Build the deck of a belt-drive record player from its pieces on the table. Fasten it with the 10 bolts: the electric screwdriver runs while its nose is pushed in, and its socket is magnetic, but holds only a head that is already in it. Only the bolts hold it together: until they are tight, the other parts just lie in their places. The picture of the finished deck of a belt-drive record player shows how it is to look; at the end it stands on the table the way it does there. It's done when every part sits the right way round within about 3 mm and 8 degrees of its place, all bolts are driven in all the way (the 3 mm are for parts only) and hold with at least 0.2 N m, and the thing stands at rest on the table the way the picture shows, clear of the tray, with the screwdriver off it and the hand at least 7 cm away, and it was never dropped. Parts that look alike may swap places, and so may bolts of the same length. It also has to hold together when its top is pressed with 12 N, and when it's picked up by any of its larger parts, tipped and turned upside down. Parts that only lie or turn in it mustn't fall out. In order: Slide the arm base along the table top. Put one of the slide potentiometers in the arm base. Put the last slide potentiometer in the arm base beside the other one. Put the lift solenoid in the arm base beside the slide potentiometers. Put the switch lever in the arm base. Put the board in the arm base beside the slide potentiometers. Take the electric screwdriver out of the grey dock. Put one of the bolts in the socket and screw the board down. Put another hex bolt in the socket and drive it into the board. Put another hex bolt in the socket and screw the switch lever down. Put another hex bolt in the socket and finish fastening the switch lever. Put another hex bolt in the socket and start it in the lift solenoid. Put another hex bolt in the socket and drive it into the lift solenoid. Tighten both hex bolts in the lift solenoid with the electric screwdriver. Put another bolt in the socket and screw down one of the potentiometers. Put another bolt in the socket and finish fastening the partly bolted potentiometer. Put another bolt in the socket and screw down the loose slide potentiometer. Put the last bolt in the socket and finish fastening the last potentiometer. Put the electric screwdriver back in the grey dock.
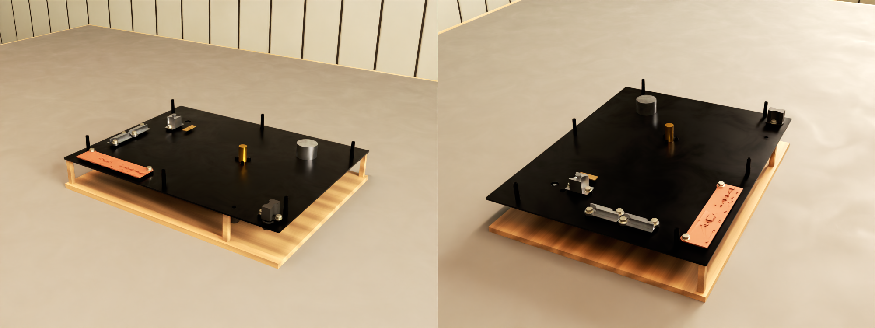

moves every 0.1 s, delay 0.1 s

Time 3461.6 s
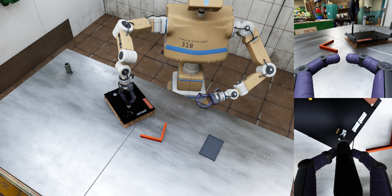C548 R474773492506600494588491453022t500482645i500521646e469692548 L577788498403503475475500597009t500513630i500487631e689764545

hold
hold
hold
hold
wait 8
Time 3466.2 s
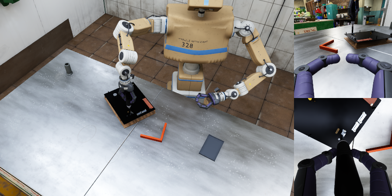C548 R474773491506600494588492452022t500482645i500521646e469692547 L577788498403503475475500597009t500513630i500487631e689764545

hold
hold
hold
hold
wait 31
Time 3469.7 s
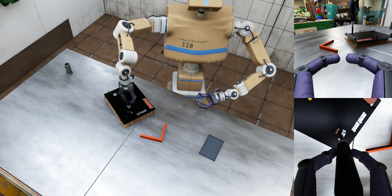C548 R474773491506600494588492452022t500482645i500521646e469692547 L577788498403503475475500597009t500513630i500487631e689764545

hold
hold
hold
hold
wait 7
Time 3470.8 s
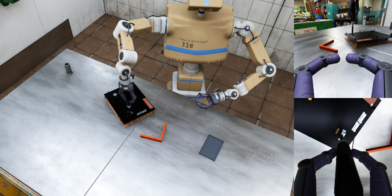C548 R474773491506600494588492452022t500482645i500521646e469692547 L577788498403503475475500597009t500513630i500487631e689764545

hold
hold
hold
hold
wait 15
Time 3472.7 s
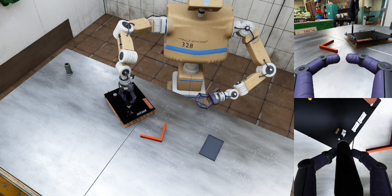C548 R474773491506600494588492452022t500482645i500521646e469692547 L577788498403503475475500597009t500513630i500487631e689764545

hold
hold
hold
hold
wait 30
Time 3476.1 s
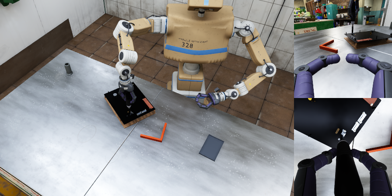C548 R474773491506600494588492452022t500482645i500521646e469692547 L577788498403503475475500597009t500513630i500487631e689764545

hold
hold
hold
hold
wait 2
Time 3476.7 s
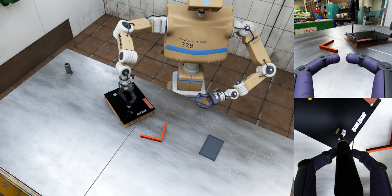C548 R474773491506600494588492452022t500482645i500521646e469692547 L577788498403503475475500597009t500513630i500487631e689764545

hold
hold
hold
hold
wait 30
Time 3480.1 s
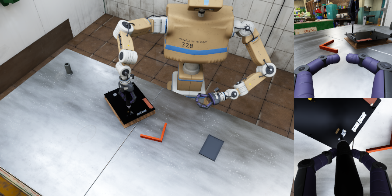C548 R474773491506600494588492452022t500482645i500521646e469692547 L577788498403503475475500597009t500513630i500487631e689764545

hold
hold
hold
hold
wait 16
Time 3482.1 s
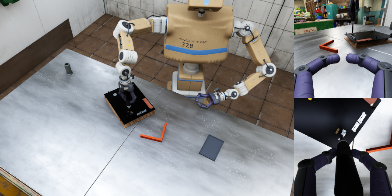C548 R474773491506600494588492452022t500482645i500521646e469692547 L577788498403503475475500597009t500513630i500487631e689764545

hold
hold
hold
hold
hold
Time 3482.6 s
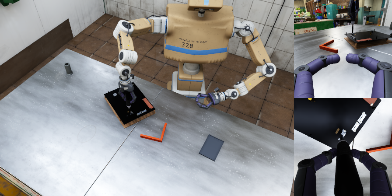C548 R474773491506600494588492452022t500482645i500521646e469692547 L577788498403503475475500597009t500513630i500487631e689764545

hold
hold
hold
hold
hold
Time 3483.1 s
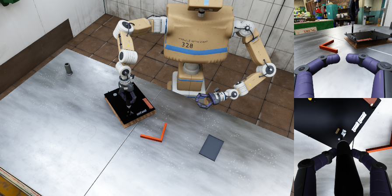C548 R474773491506600494588492452022t500482645i500521646e469692547 L577788498403503475475500597009t500513630i500487631e689764545

hold
hold
hold
hold
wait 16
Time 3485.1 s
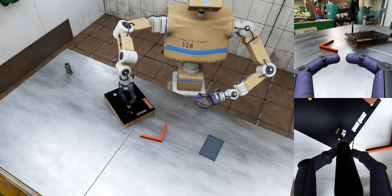C548 R474773491506600494588492452022t500482645i500521646e469692547 L577788498403503475475500597009t500513630i500487631e689764545

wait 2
R501499502500502500500
R501499502500504500500
R501499501500506499500e502499499
R501499501500507499500
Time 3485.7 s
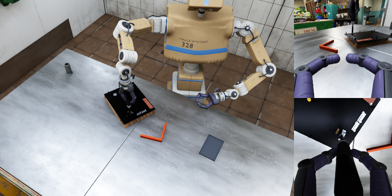C548 R475773491506600494585491448022t500482645i500521646e469692548 L577788498403503475475500597009t500513630i500487631e689764545

R501499501500507500500
R501499501500507500500
R501499501500507500500
R501499502500507500500
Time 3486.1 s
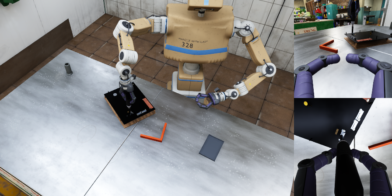C548 R475773491506600494579492439022t500482645i500521646e469692547 L577788498403503475475500597009t500513630i500487631e689764545

R501499502500507500500
R500499502499507500500
R500499502499508499500
R501499501500507499500
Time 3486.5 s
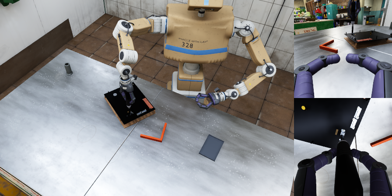C548 R475773491505600493572491431022t500482645i500521646e468692548 L577788498403503475475500597009t500513630i500487631e689764545

R501499501500507500500
R502499501500507500500
R501499501500507500500
R501499501500507500500
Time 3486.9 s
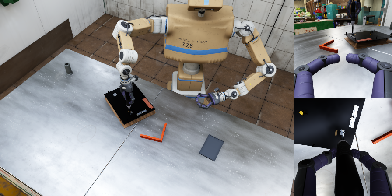C548 R475773491505600493564491424022t500482645i500521646e468693548 L577788498403503475475500597009t500513630i500487631e689764545

R501499501500505500500
hold
hold
hold
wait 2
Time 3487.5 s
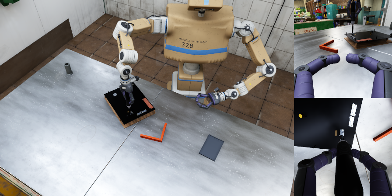C548 R475773491504600493561492421022t500482645i500521646e469693548 L577788498403503475475500597009t500513630i500487631e689764545

hold
hold
hold
hold
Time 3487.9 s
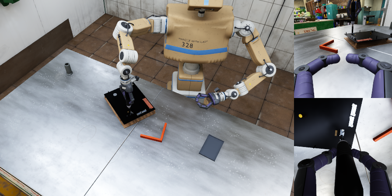C548 R475773491504600493561492421022t500482645i500521646e469693548 L577788498403503475475500597009t500513630i500487631e689764545

hold
hold
hold
hold
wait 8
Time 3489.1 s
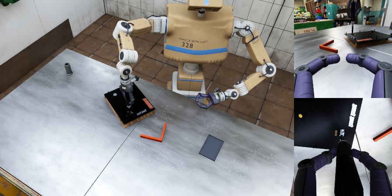C548 R475773491504600493561492421022t500482645i500521646e469693548 L577788498403503475475500597009t500513630i500487631e689764545

hold
hold
hold
hold
hold
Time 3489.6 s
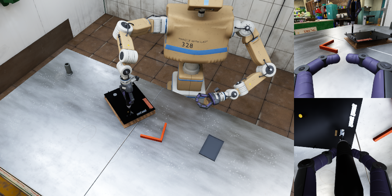C548 R475773491504600493561492421022t500482645i500521646e469693548 L577788498403503475475500597009t500513630i500487631e689764545

hold
hold
hold
hold
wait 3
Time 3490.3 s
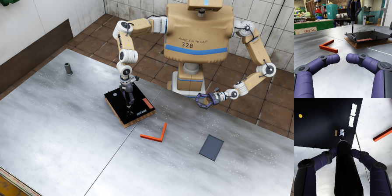C548 R475773491504600493561492421022t500482645i500521646e469693548 L577788498403503475475500597009t500513630i500487631e689764545

hold
hold
hold
hold
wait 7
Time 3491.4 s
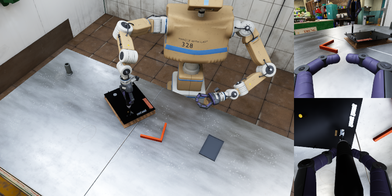C548 R475773491504600493561492421022t500482645i500521646e469693548 L577788498403503475475500597009t500513630i500487631e689764545

hold
hold
hold
hold
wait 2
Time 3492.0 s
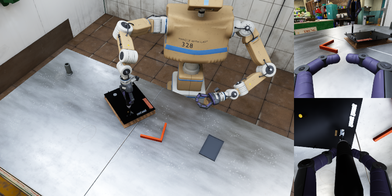C548 R475773491504600493561492421022t500482645i500521646e469693548 L577788498403503475475500597009t500513630i500487631e689764545

hold
hold
hold
hold
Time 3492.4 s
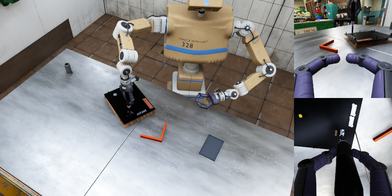C548 R475773491504600493561492421022t500482645i500521646e469693548 L577788498403503475475500597009t500513630i500487631e689764545

hold
hold
hold
hold
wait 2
